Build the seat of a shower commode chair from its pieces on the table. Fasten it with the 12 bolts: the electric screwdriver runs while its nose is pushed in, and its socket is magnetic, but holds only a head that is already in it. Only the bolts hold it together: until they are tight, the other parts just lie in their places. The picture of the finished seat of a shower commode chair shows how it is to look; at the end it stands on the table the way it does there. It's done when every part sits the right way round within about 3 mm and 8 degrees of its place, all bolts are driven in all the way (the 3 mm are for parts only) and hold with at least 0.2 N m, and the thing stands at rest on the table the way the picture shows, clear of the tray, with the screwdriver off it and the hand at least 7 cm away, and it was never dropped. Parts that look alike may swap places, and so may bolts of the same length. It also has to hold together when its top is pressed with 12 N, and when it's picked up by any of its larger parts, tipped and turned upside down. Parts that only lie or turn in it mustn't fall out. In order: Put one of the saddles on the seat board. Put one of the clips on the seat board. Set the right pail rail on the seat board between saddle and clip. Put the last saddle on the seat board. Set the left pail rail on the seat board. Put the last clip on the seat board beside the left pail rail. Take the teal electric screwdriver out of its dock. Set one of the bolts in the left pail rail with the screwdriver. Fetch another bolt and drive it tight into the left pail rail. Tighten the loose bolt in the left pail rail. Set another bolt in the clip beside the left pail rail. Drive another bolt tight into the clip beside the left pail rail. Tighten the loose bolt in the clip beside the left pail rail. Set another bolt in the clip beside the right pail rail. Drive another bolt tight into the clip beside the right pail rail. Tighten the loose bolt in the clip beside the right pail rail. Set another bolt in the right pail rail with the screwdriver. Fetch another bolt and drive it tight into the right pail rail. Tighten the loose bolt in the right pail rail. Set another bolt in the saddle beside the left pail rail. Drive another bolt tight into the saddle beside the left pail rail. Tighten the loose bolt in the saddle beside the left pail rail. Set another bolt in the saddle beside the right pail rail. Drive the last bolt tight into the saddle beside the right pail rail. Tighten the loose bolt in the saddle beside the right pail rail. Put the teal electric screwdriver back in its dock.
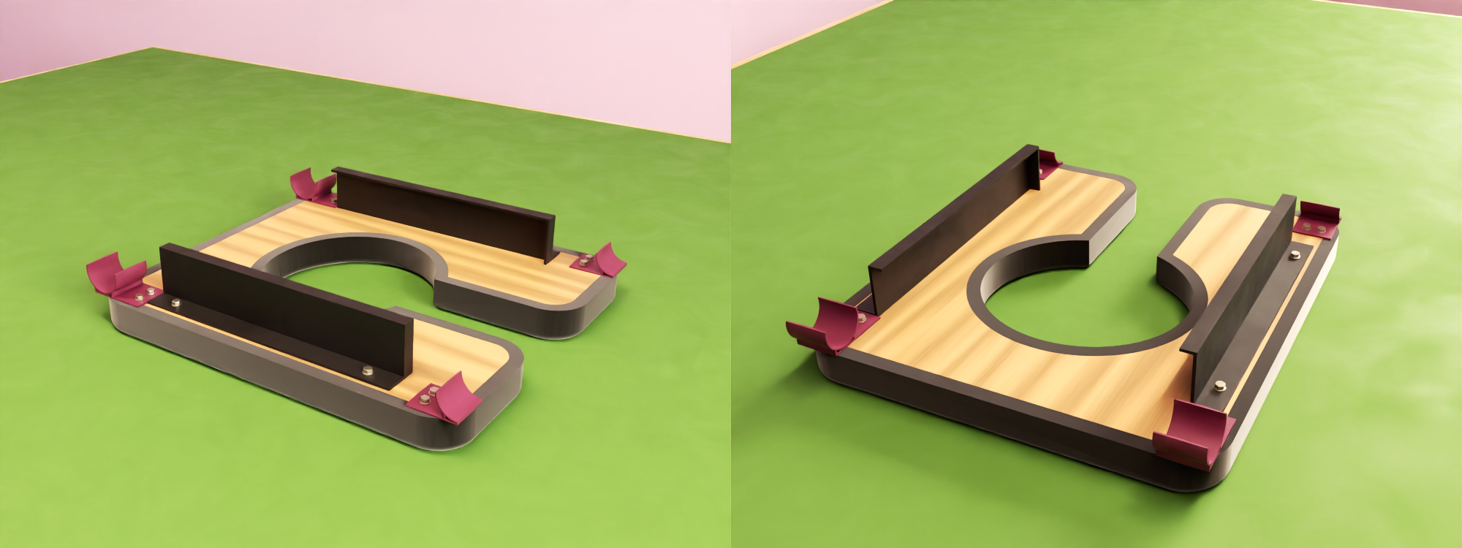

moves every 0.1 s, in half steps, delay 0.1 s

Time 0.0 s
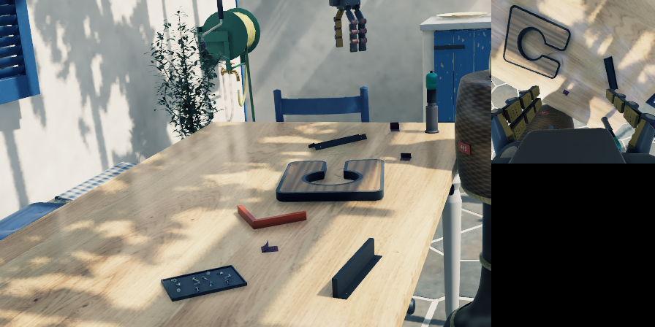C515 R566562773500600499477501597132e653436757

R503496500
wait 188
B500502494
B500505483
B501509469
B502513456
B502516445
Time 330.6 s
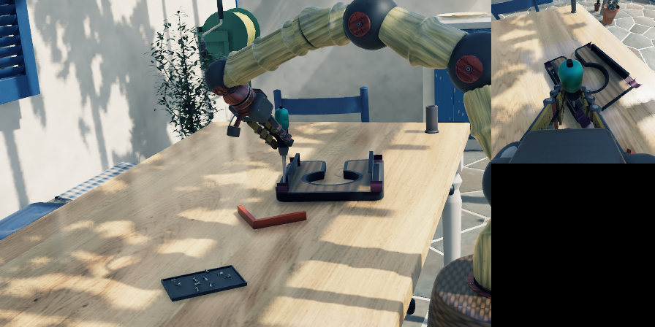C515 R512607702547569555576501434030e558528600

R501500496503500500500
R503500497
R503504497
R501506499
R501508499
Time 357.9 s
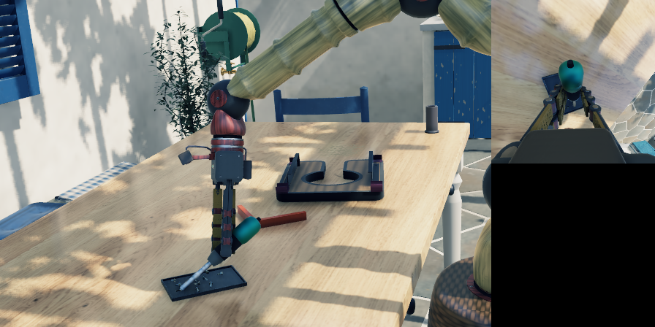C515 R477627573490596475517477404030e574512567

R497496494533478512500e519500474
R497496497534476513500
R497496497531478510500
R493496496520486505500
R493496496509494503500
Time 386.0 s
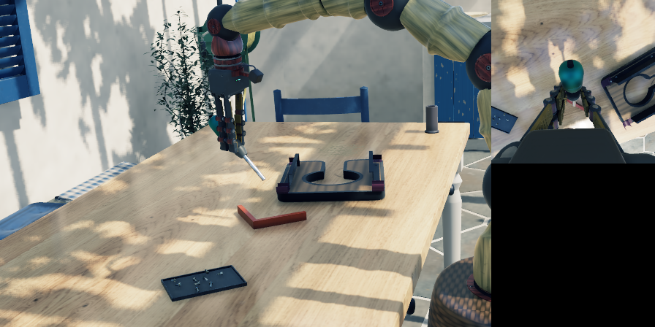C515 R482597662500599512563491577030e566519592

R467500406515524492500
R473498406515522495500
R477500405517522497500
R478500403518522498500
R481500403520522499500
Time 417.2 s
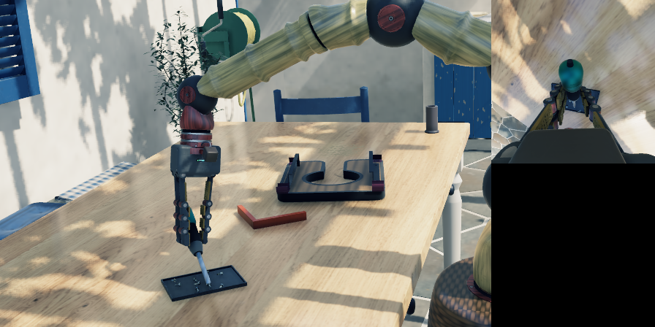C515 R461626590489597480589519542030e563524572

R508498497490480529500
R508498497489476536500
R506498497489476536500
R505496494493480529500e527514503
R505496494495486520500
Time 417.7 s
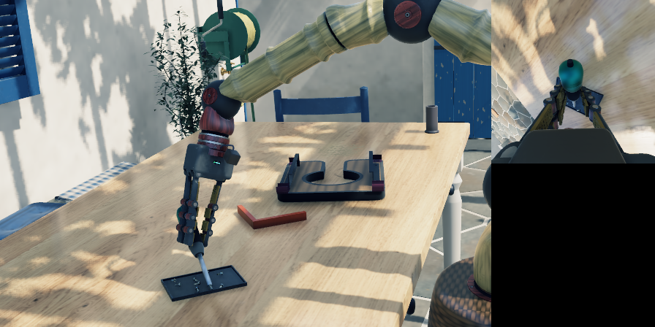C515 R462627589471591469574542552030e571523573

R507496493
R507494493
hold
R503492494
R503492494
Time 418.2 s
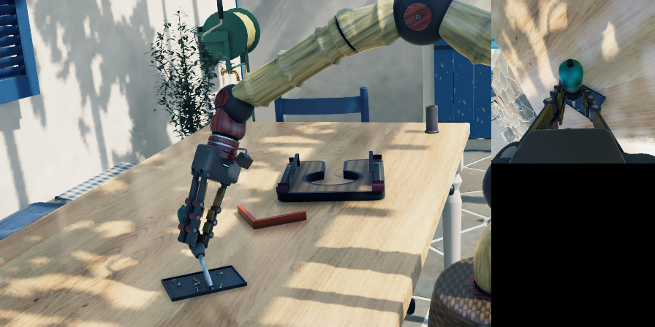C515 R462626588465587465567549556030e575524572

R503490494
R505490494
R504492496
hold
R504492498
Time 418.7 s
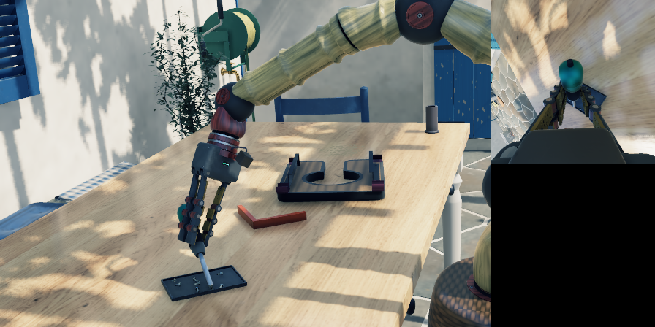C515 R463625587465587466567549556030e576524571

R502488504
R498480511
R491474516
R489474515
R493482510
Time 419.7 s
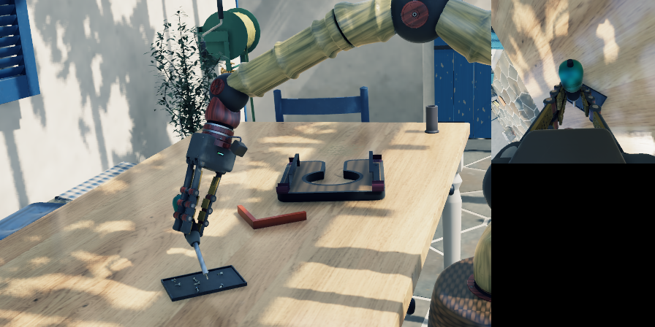C515 R460621589466587465567549556030e574523573

hold
hold
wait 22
R504490504500498503500
R507482510502498504500
R512470522505496510500
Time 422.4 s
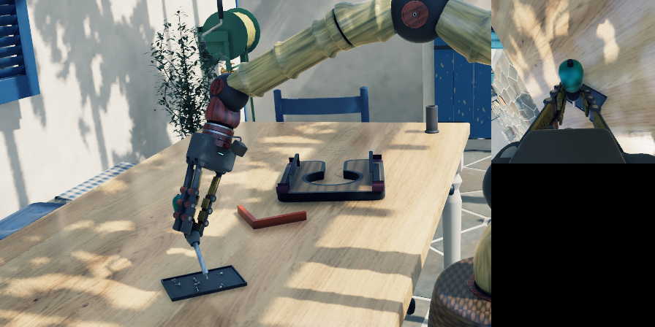C515 R460620590466587465567549556030e574523573

R518458536506494514500
R527450556508492515500
R534448572512490517500
R538450585513490518500
R541454591512490517500
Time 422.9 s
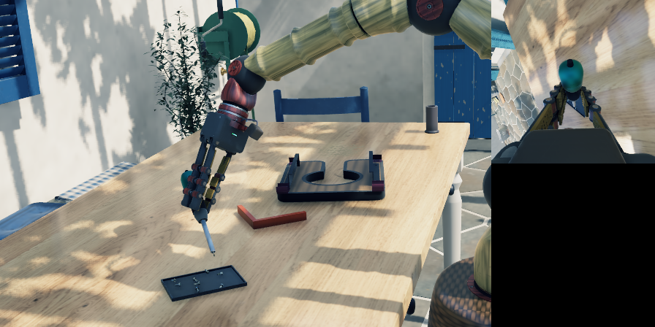C515 R466611601457584468557553563030e582520573

R543458592513492515500
R543464592513492515500
R541468591515494514500
R543470589515494514500e516508515
R543468589516494512500
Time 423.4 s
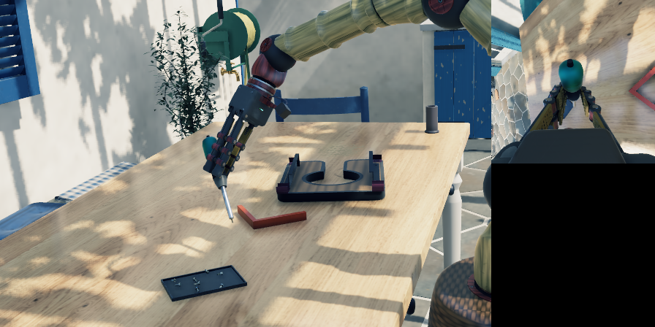C515 R476601625447581474543552573030e590519576

R543472589517494514500
R543474589517494514500
R543474589519494512500
R543474589520494511500
R543476586520496511500
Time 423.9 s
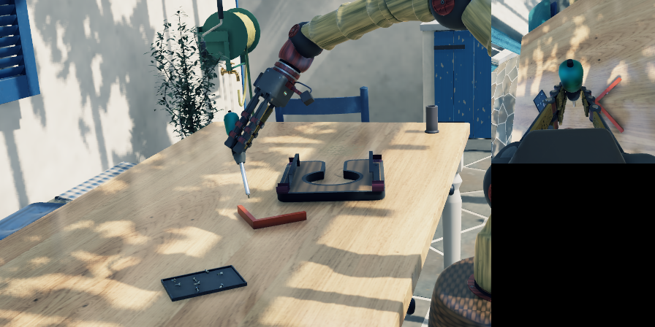C515 R488595649439577482533545583030e594520580

R543480586520496511500
R541482588520496511500
R543486589523494511500e505520530
R544488590526494510500
R545496586527496509500
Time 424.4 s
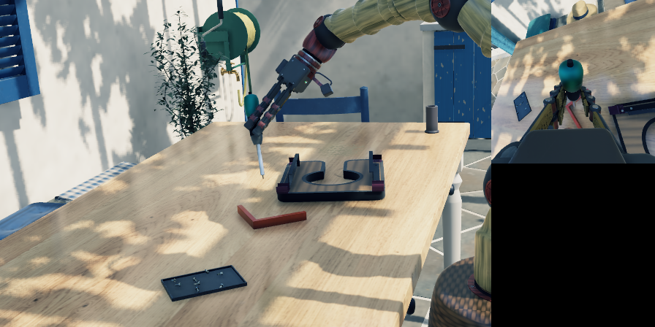C515 R499590673432573493524532592030e596523587

R545502580530496509500
R542516566531496507500
R534530551530498506500
R522542532521498503500
R512544514514500502500
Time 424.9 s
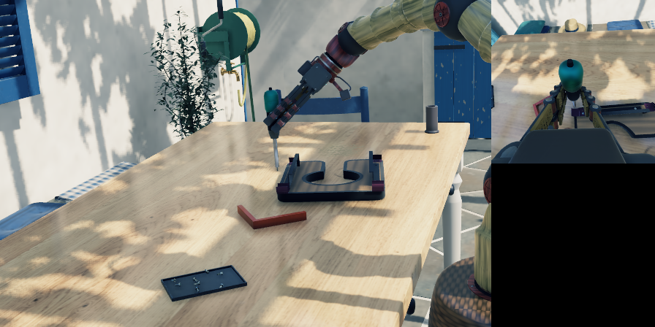C515 R510594693427568508518508598030e598527592

R507540504507500501500
R504530498
R503520497
R501512496
R501502496
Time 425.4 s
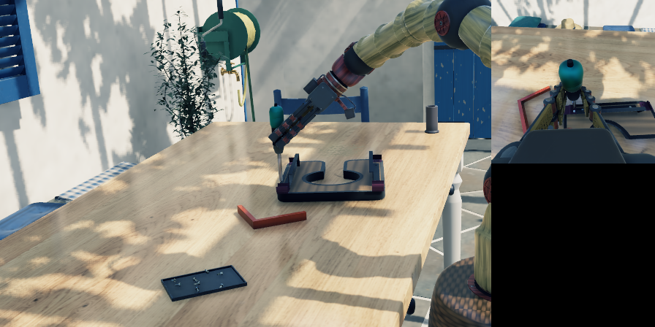C515 R511604696427567512518502598030e599531593

hold
hold
hold
hold
hold
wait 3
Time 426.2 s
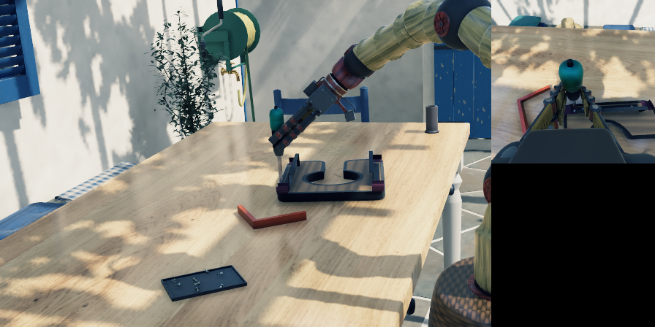C515 R511605696427567512518502598030e599531593

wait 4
R504496496
hold
R503498494503500500500
R503498494
R503500494
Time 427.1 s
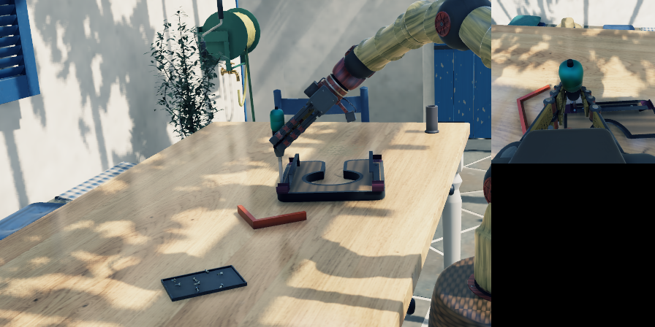C515 R512606695427567512518501598030e599531592

R501498499
R501498499
R501498499
hold
R503498497
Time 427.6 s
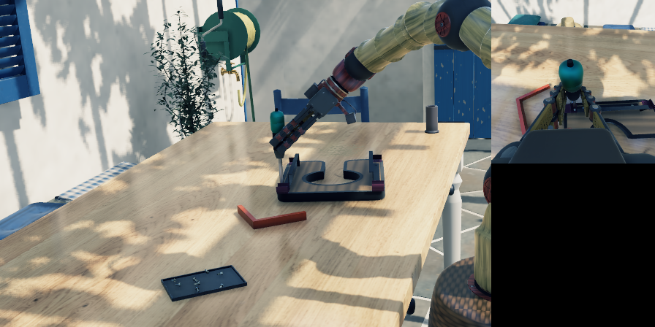C515 R512607695427567512518501598030e599531592

hold
hold
R501494499
R500496500
R500496497
hold
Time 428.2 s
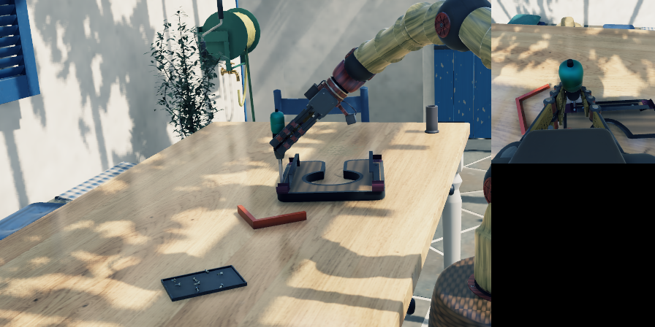C515 R512607695427567512518501598030e599532592

hold
R503496497
hold
hold
R501496499
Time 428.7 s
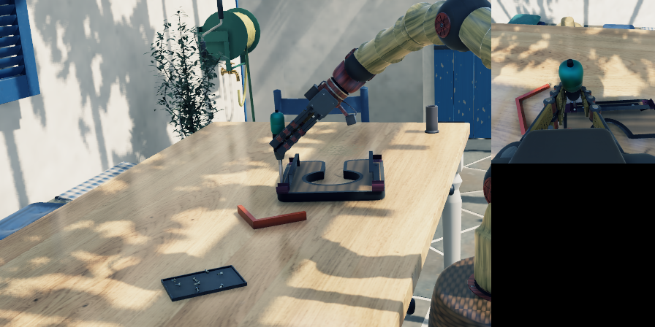C515 R512608695427567512518501598030e599532592

R503498500
hold
R503498497
hold
R500498497
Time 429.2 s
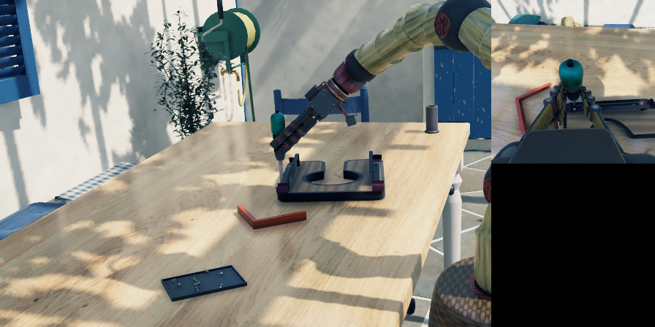C515 R512608695427567512518502598030e599532592

R501498499
R501500499
hold
R501496499
R500498497
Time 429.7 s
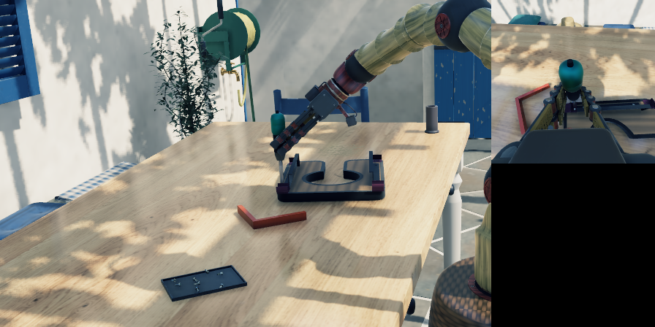C515 R512608695426567512518502598030e599532593

hold
hold
R501498499
hold
hold
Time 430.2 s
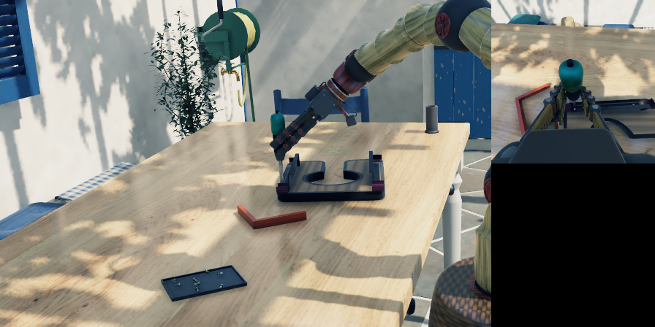C515 R512608695427567512518502598030e599532593

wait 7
R500500497
R501502496
R500504494
R500506494
R501506496
R501508496
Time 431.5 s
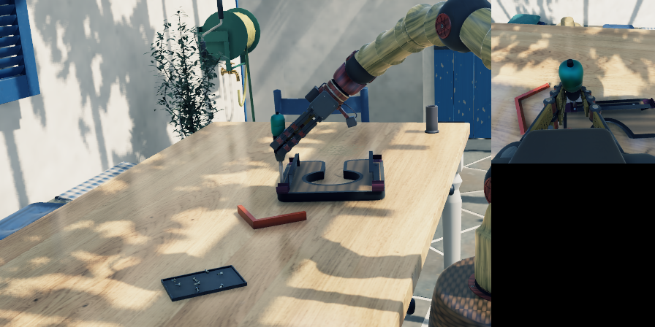C515 R512609695427567513518501598030e599532592

hold
hold
hold
hold
hold
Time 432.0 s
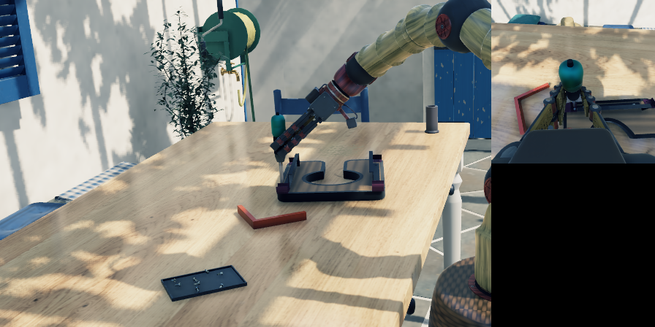C515 R512609695426566513518501598030e599532592

hold
R500502497
R500500497
R500498497
R501496496
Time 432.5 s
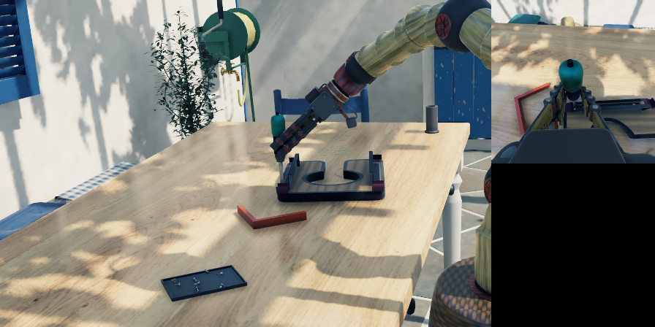C515 R512609695426567513518501598030e599532592

R501496496
hold
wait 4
R500502497
R500504497
R498506496
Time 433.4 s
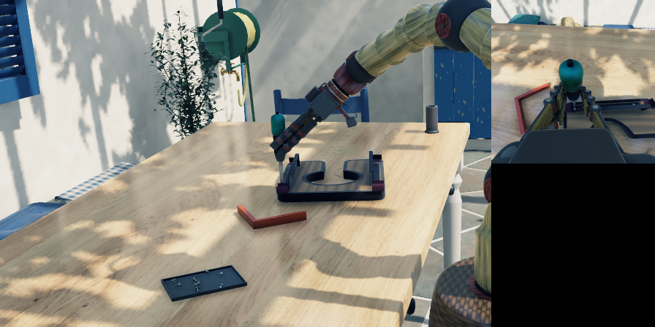C515 R512609695426567513518501598030e599532592

R500506494
R500506494
R500506497
R500506497
R500506497
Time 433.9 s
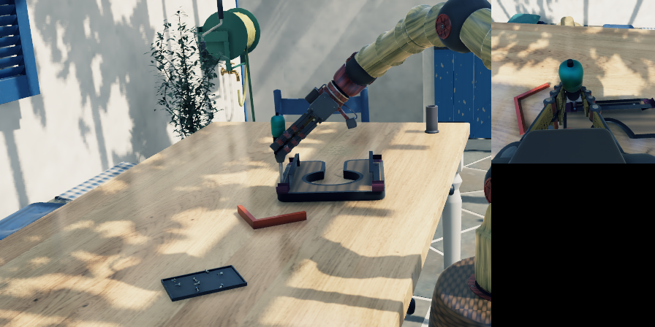C515 R512610695427567513518501598030e599532592

R501508496
hold
R501508496
hold
hold
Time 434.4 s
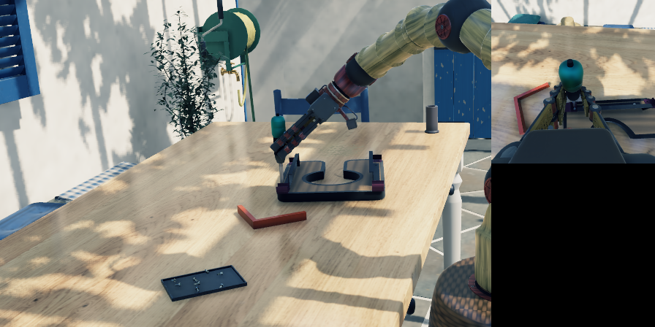C515 R512610695426566513518501598030e599533592

hold
hold
hold
R498506496
hold
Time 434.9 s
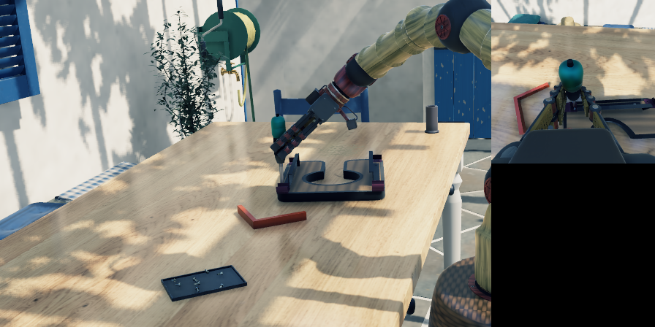C515 R512610695426566513518501598030e599533593

hold
hold
R501506496
hold
hold
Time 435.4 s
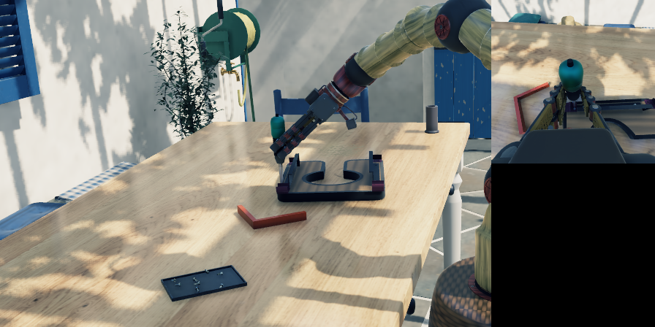C515 R512610695426567513518501598030e599533593

hold
hold
hold
hold
hold
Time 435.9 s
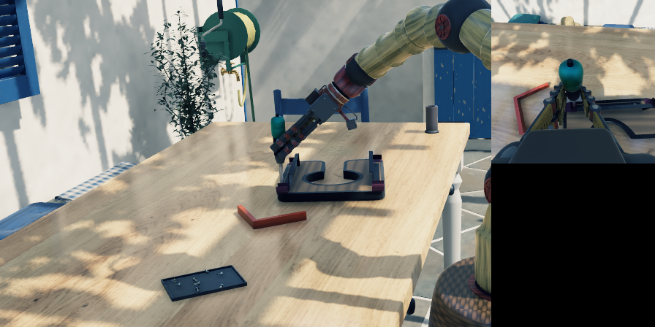C515 R512610695426566513518501598030e599533593

hold
hold
hold
hold
hold
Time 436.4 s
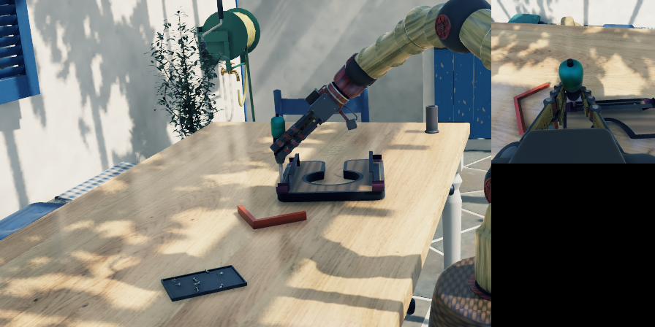C515 R512610695426566513518501598030e599533593

R500502497
R500496497
R496494499498500496500
R490496499498500487500
R480498501496500480500
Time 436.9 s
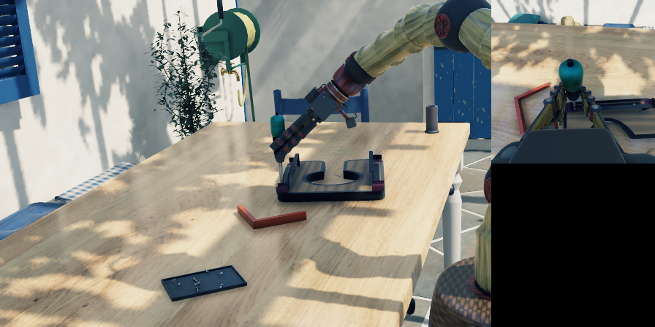C515 R511609695428569512518502598030e597531594

R473500502496500475500
R470502502496500472500
R469502501498500473500
R469502501498500473500
R469502501498500476500
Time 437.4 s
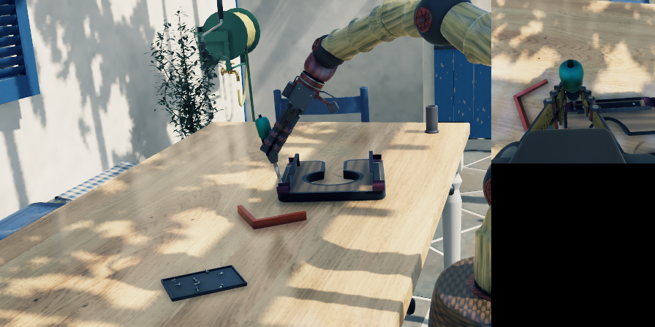C515 R505610696447584509518502598030e590529599

R475500501498500482500
R484494499500498492500
R491488497501498499500
R497484497
R500486497
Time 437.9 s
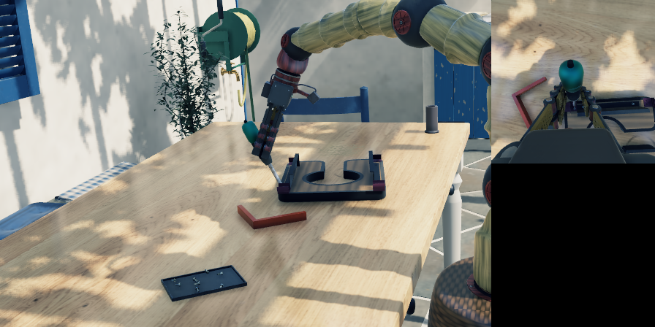C515 R499611697462592506518501598030e582530605

hold
hold
hold
hold
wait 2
R503494497500500503500
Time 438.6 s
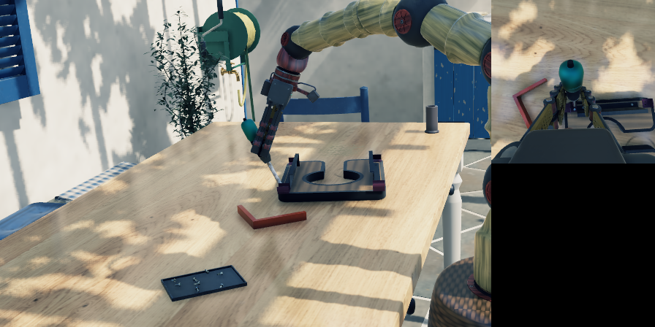C515 R499610697462592506518501598030e582529604

R507494496502500507500
R514492494502500513500
R520490494503500517500
R524490495504500520500
R524490495504500523500
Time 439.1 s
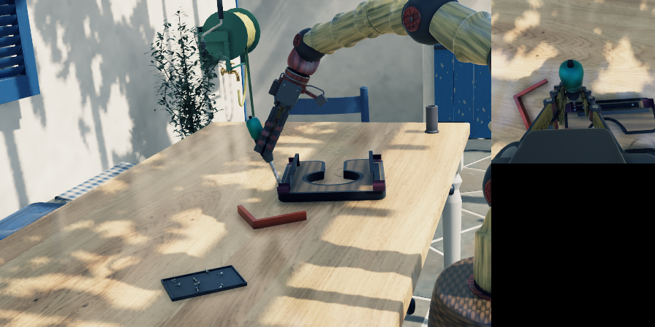C515 R502609696453588508518501598030e586528602

R521490495504500523500
R521490495504500520500
R521492495504500520500
R524492495502500521500
R524492492502500521500
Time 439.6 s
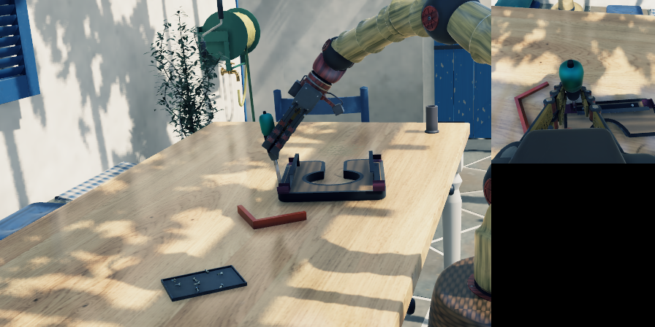C515 R507608696437577511518501598030e594528596

R522490494504500520500
R521492492503500517500
R521492495
R518496495
R514498497500500500500
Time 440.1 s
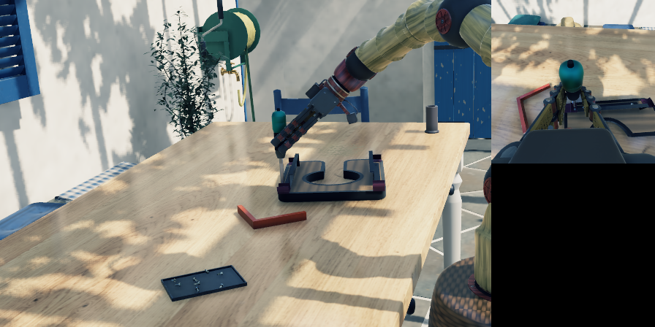C515 R513607695427567513518501598030e599530592

R508498497
hold
hold
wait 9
R503496497
R504498498501500499500
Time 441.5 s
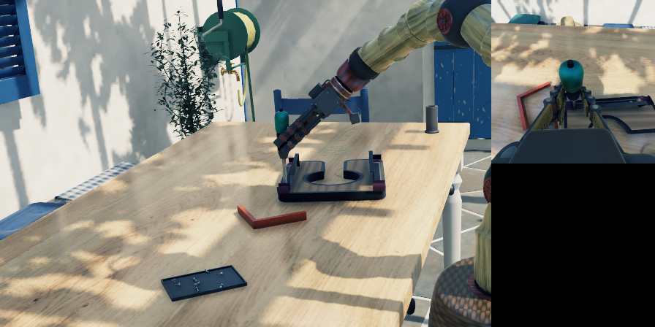C515 R514607695427567512518502598030e600530591

R506500497
hold
R503500497500500500500
R503500497
R503504497
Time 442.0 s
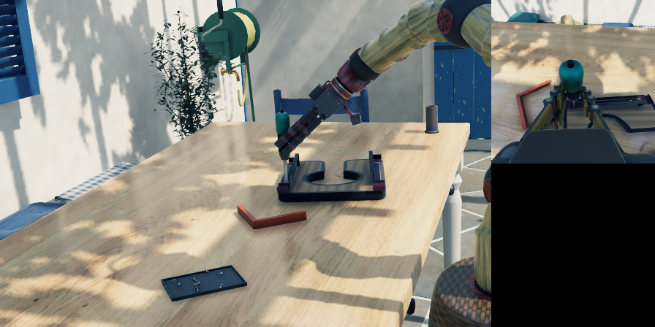C515 R515608694427568513518501598030e600530591

R503506497
R503508497
R501508496
R501508496
R501508496
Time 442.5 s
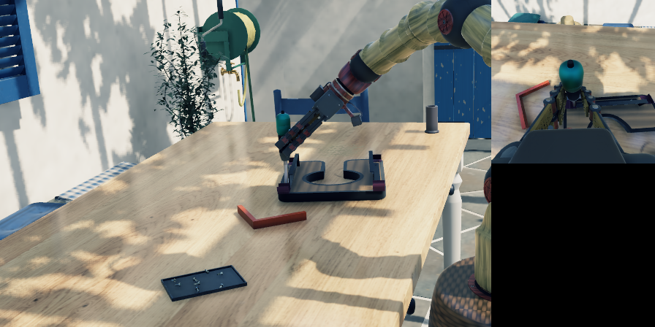C515 R515609695427567513518501598030e600530592

R500510494
R498510496
hold
R500512497
hold
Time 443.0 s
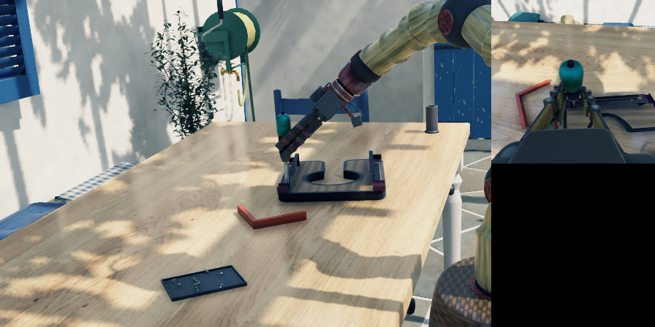C515 R515609694427567513518501598030e600530592

R501508496
R501510496
hold
hold
hold
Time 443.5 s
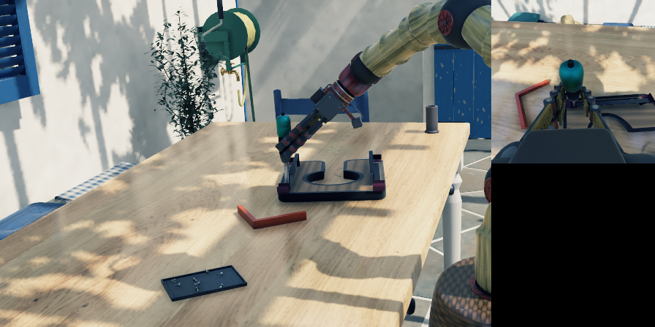C515 R515610694427567513518501598030e600531592

hold
hold
hold
hold
hold
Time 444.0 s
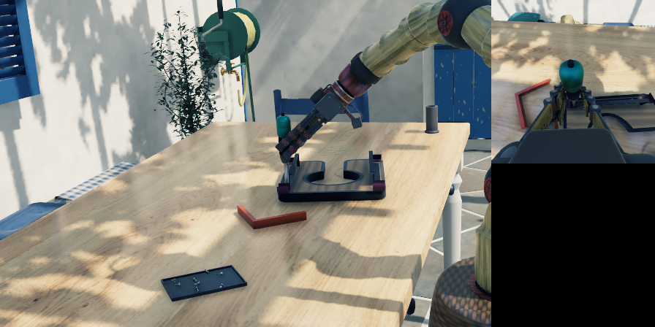C515 R515610694427567513518501598030e600531592

hold
hold
hold
hold
hold
